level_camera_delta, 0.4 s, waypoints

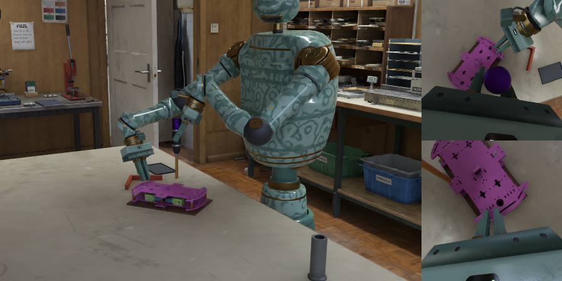R -235 553 1788, 32 88 -34, -72 0 -69, 10. L -119 400 1771, -48 88 -3, -7 -1 100, 31. Base. Camera 626, 0 23 97, 100 -1 0

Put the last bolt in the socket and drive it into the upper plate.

R501506500500499500500 L501509500500500500469 B500500500
